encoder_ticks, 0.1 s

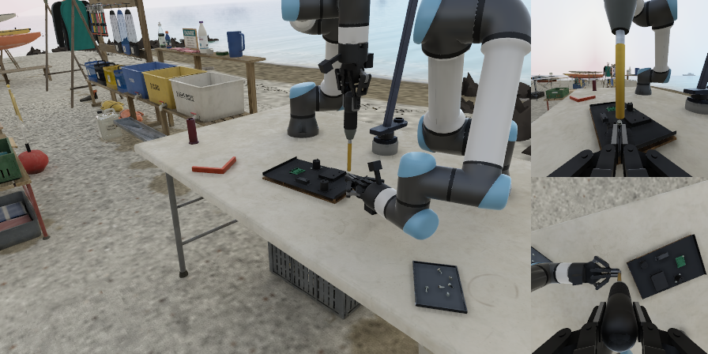R joints 47 34 49 82 90 62, 451 203 328, 0 0 -100, -26 -97 0, 36. L joints -21 32 115 57 36 0, 456 221 97, -25 -97 0, -97 25 0, 3. Camera 1263 898 590, -54 -73 -41, -79 61 -6
2587,2432,2601,2982,3072,2758,36,1807,2411,3354,2693,2456,2051,3

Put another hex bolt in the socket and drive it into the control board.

2588,2432,2604,2984,3073,2759,21,1807,2410,3354,2693,2456,2051,4
